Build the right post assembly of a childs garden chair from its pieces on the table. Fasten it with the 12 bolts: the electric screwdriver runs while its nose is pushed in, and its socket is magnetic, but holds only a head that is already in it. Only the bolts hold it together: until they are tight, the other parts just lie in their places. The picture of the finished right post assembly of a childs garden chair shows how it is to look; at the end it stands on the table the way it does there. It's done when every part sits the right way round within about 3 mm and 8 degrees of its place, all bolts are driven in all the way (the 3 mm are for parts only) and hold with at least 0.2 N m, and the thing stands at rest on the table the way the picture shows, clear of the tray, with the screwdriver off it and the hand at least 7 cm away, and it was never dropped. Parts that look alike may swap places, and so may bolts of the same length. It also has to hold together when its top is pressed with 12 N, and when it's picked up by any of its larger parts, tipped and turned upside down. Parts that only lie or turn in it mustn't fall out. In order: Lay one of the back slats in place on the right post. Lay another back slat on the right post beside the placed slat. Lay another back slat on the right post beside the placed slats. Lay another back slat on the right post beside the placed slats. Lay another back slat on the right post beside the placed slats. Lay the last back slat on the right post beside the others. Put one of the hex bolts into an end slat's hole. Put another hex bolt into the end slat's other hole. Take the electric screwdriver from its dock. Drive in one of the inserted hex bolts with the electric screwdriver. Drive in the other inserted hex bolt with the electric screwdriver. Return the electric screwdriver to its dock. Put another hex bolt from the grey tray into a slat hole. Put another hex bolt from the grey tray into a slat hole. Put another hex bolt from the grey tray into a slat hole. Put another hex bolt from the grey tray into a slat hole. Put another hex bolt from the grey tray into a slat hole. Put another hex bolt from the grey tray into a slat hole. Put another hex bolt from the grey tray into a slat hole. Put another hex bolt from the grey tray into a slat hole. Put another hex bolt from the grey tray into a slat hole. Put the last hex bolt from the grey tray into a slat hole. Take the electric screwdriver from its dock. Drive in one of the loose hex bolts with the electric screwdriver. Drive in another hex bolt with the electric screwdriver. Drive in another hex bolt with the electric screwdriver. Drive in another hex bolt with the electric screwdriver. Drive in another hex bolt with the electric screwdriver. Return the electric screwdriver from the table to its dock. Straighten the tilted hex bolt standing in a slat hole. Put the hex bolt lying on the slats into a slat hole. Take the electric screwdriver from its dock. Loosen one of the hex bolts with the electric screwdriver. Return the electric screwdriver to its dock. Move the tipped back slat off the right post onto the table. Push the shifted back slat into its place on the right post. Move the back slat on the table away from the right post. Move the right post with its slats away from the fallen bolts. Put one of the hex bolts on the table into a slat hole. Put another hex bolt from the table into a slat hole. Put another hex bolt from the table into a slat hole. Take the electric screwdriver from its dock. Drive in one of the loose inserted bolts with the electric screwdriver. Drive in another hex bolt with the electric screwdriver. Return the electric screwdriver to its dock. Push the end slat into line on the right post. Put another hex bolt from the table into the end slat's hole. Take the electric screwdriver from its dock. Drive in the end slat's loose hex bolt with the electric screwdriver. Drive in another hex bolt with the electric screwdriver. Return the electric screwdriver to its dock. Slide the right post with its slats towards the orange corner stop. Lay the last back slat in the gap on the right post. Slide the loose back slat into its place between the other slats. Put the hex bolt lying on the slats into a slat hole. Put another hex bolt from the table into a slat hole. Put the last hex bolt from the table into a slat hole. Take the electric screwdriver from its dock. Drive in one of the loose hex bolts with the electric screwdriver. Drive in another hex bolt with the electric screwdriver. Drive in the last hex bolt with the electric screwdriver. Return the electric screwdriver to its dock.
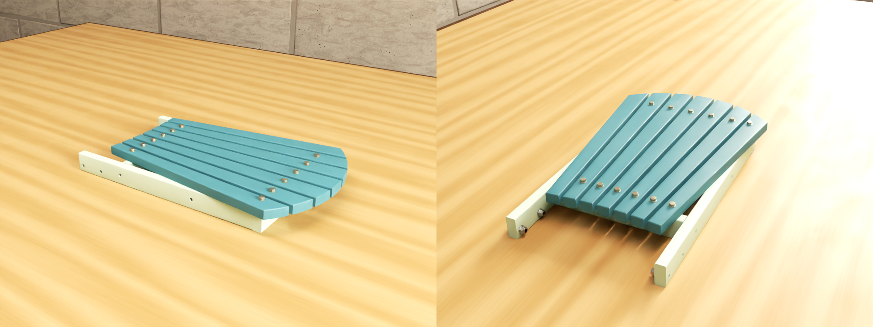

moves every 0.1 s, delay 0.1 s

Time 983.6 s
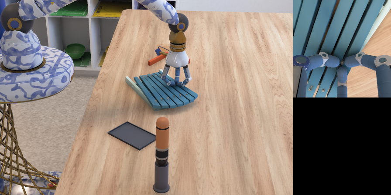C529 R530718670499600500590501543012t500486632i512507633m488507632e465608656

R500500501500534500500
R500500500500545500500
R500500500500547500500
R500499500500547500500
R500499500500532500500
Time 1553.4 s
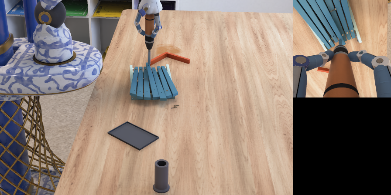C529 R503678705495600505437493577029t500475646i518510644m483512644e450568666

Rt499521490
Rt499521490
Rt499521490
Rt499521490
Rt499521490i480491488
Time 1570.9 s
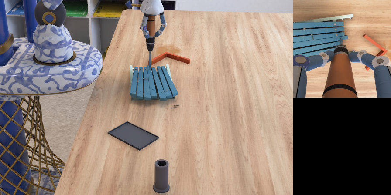C529 R505680709496600502556501583029t500475645i518511644m482513645e451569674

Rt499520490
Rt499520490
Rt499520490
Rt499520490
Rt499520490
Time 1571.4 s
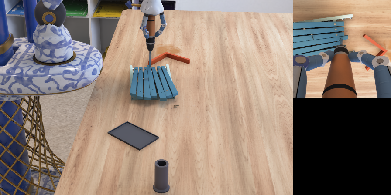C529 R505680709496600502556501583029t500475645i518511644m482513645e451569674

Rt499520490
Rt499520490i481489489
Rt499520490
Rt499520490
Rt499520490
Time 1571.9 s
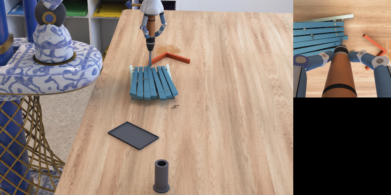C529 R505680709496600502556501583029t500475645i518511644m482513645e451569674

Rt499520490
Rt499520490
Rt499520490i481490489
Rt499520490
Rt499520490
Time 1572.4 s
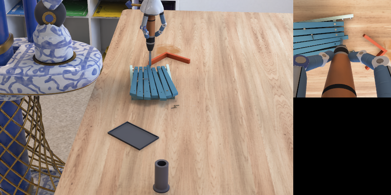C529 R504680709496600502556501583029t500475645i518511644m482513645e451569674

Rt499520490
Rt499520490
R499499498501500500500t499520490
R499499495503500500500t499520490
R500499493505500500500t499520490
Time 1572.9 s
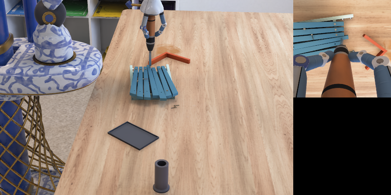C529 R504680708496600503556500583029t500475645i518511644m482513645e450569673

R500500493505500500500t499520490
R500500493505500500500t499520490
R500500493505500501500t499520491m523483485
R500500493505500501500t499520491
R499501494504500500500t499520491m523482484
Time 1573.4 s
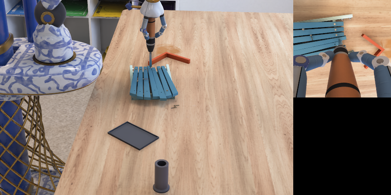C529 R505680705495599511556494582029t500476645i518511644m482513645e450568670

R499501494504500500500t499520491
R500498500500500500500t499520490
R501499502499500500500t499520490
Rt499520491
Rt499520491
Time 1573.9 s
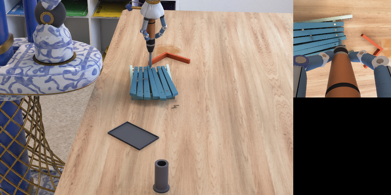C529 R505680704495599514556491582029t500476645i518511644m482513644e449568668

Rt499520491i480489488
Rt499520491
Rt499520491
Rt499520491
Rt499520490
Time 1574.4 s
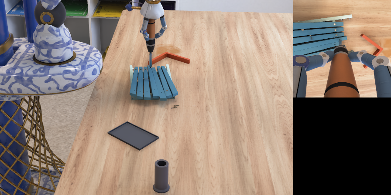C529 R505680704495599514556491582029t500476645i518511644m482513644e449568668

Rt499520490
Rt499520491
Rt499520491
Rt499520491
Rt499520491
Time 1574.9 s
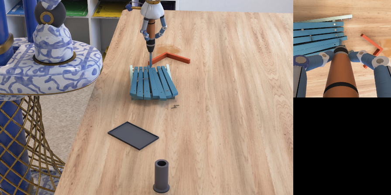C529 R505680704495599515556491582029t500475645i518511644m482513644e449568668

Rt499520491
Rt499520491
Rt499520491
Rt499520491
Rt499520491
